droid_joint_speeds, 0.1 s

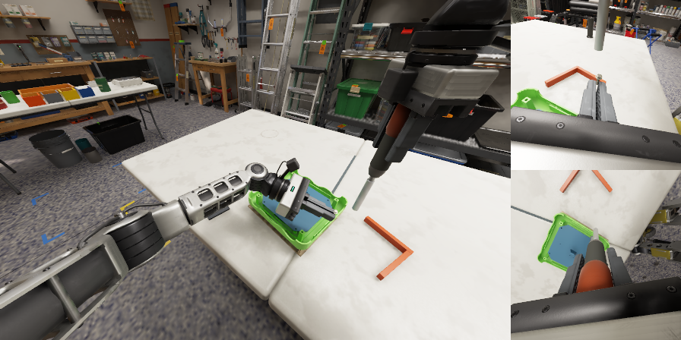R joints 137 59 -107 113 121 -103 153, 349 -255 323, 0 0 -100, -98 17 0, 35. L joints 59 -3 -72 59 130 -64 88, 370 -218 124, -51 -83 -22, -83 54 -11, 3. Torso joints 343. Base. Head -6 38. Camera 126 -9 469, 78 -8 -62, -10 -99 0

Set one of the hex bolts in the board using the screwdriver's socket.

[0.00, 0.00, 0.00, -0.01, 0.00, 0.00, 0.00, 1.00, -0.14, -0.14, 0.01, -0.01, 0.17, 0.19, 0.25, 0.95, -0.002, 0.000, 0.000, 0.00, 0.00, 0.00]
